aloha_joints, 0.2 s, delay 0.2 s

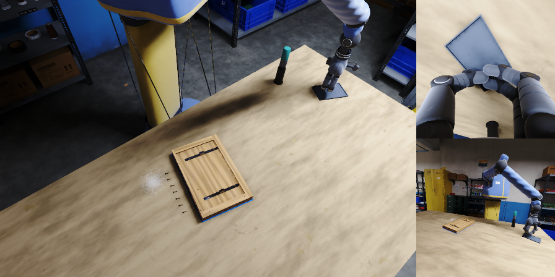R joints 93 1 -128 78 -53 10 -100, 797 99 32, 0 0 -100, -1 -100 0, 0, tips 0 -6 157, 15 4 159, -15 6 160. Torso joints 793. Base. Camera 732 -1055 954, -27 53 -80, 89 45 1
[1.615, 0.017, -2.240, 1.358, -0.919, 0.173, -1.753, 0.00, 0.000, -0.006, 0.157, 0.015, 0.004, 0.159, -0.015, 0.006, 0.160, 0.793, 0.000, 0.000, 0.000]

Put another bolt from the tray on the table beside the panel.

[1.675, 0.107, -2.227, 1.493, -0.932, 0.148, -1.738, 0.00, 0.000, -0.003, 0.156, 0.015, 0.003, 0.158, -0.015, 0.003, 0.158, 0.793, 0.000, 0.000, 0.000]
